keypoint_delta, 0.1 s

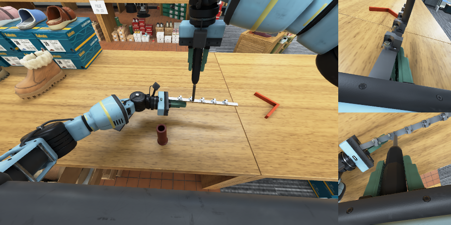R 92 215 357, 7 100 -2, 97 -7 -23, 29. L 68 411 361, 99 12 4, 4 -1 -100, 2. Base. Camera 1257, 0 80 60, 100 0 0

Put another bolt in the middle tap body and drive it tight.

R501501499510497495454504508 L507496498500504501500503492 B500500500
